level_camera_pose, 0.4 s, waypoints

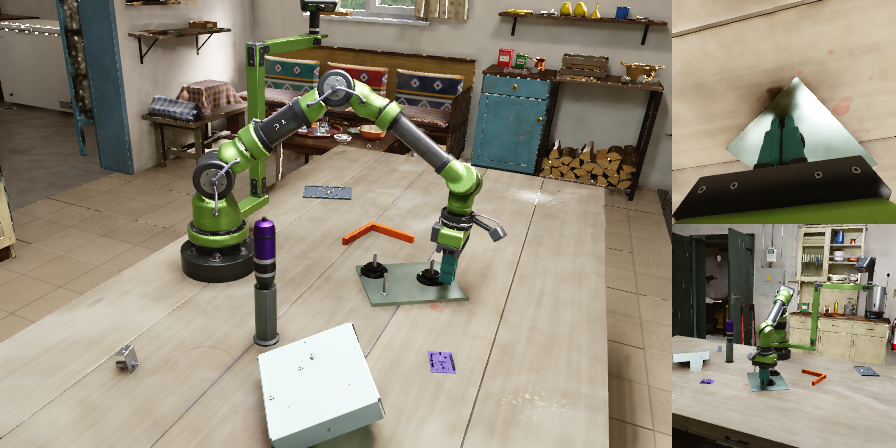R 260 570 1016, -3 100 1, -42 0 -91, 6. Camera 1361, 2 41 91, 100 -4 0
R565643504497600501458500409006

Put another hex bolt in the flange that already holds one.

R565643504497600501458500409000
